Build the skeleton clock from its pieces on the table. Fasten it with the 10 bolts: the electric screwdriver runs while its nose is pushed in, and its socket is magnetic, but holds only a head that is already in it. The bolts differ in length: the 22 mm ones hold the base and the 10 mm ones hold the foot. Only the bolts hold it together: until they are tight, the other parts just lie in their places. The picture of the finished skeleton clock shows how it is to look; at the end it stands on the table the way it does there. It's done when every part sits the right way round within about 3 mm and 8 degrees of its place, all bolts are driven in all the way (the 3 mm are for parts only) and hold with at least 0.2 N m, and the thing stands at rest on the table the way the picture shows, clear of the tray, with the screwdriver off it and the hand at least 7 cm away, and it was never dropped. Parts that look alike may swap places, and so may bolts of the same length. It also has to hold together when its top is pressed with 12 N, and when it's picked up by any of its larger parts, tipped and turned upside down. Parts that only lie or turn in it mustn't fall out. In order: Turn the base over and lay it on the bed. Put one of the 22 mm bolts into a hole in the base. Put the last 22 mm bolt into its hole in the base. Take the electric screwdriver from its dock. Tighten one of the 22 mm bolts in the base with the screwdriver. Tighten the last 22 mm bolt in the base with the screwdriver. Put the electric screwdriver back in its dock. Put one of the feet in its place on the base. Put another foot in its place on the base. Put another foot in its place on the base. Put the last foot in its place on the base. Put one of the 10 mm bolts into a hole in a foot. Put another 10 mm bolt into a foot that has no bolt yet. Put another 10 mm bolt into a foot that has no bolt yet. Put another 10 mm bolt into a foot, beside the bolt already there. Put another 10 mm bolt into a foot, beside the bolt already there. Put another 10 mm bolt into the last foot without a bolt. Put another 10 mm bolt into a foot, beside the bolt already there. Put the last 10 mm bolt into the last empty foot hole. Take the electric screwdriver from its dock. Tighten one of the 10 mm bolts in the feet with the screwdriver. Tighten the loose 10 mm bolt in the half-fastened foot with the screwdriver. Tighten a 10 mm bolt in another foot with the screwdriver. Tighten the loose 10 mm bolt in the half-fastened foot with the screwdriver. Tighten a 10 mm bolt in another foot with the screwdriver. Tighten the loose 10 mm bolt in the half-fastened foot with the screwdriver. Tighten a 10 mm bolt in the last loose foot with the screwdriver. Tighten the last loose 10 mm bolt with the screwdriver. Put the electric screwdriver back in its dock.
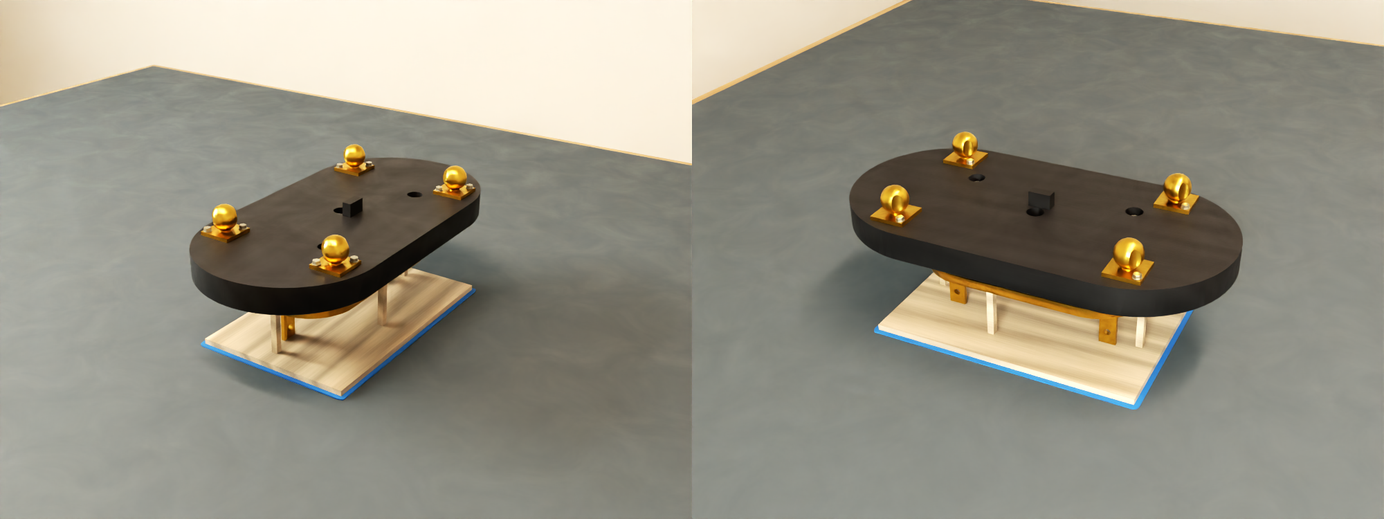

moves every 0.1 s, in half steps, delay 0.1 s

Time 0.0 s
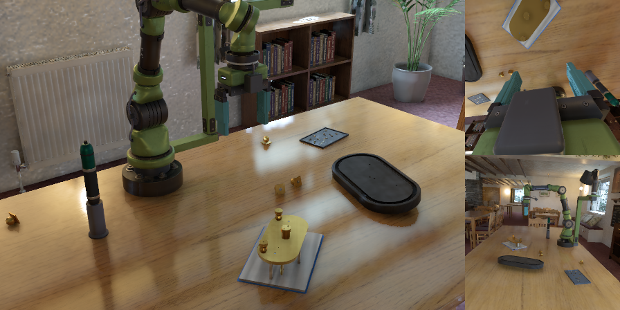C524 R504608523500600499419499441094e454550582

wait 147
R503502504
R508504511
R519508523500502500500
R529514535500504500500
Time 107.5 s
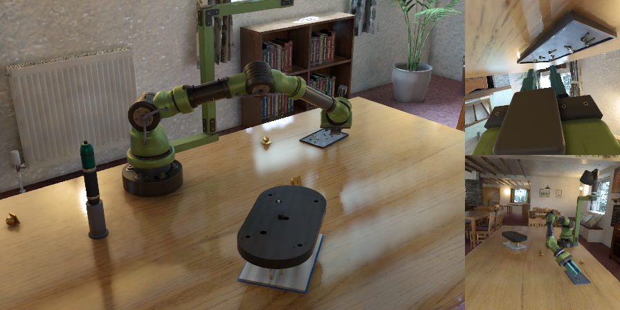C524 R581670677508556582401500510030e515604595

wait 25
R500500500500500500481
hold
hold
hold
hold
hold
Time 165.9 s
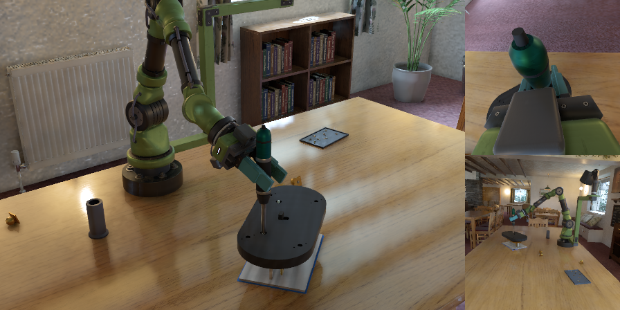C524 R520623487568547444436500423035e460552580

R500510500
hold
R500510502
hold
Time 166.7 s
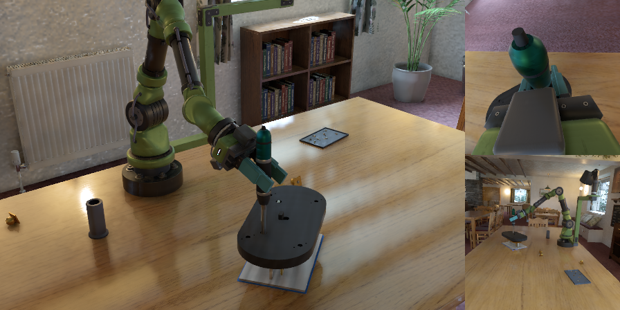C524 R520623487568547443436500423035e460552580

hold
hold
hold
hold
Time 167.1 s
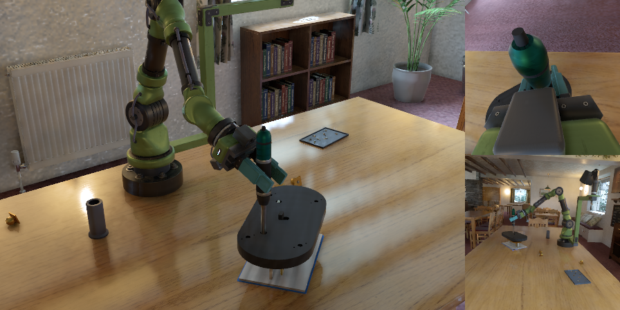C524 R520623487568547443436500423035e460552580

hold
hold
hold
hold
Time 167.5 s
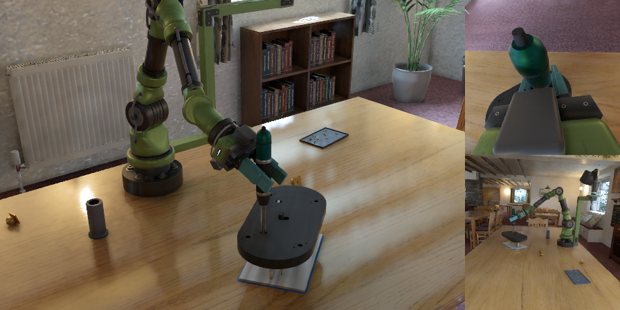C524 R520623487568547443436500423035e460552580

hold
hold
R502506500
hold
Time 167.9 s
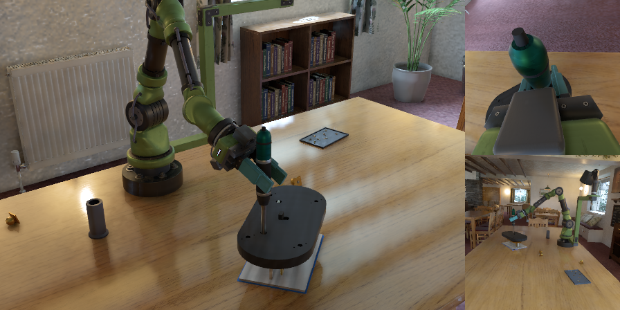C524 R520624487568547443436500423035e460552580

hold
R500506500
hold
hold
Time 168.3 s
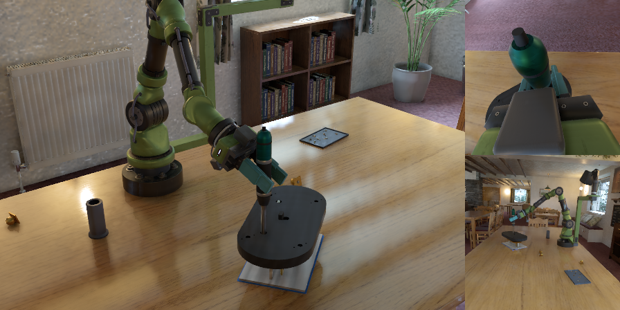C524 R520624487568547444436500423035e460552580

R500508500
hold
hold
R500508502
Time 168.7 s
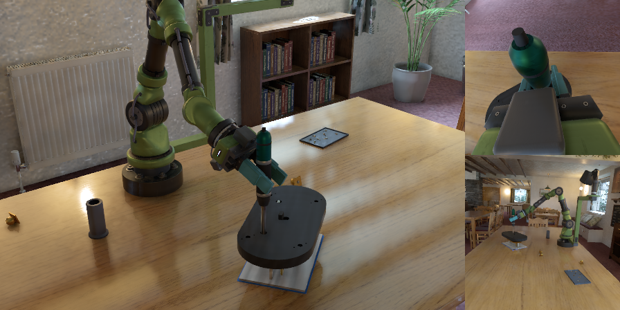C524 R520624487568547444436500423035e460552580

hold
hold
hold
hold
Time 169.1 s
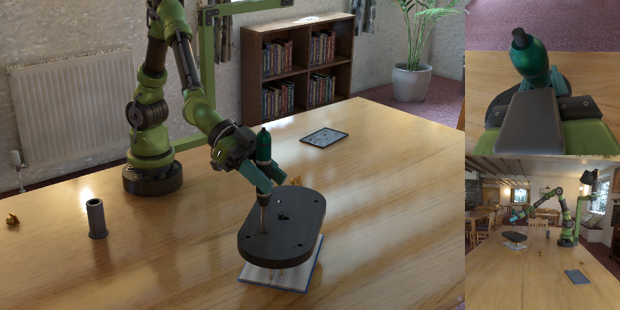C524 R520624487568547444436500423035e460552580

hold
hold
hold
hold
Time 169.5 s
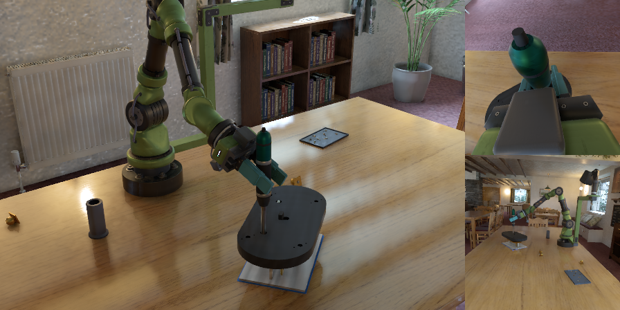C524 R520624487568547444436500423035e460552580

hold
hold
hold
hold
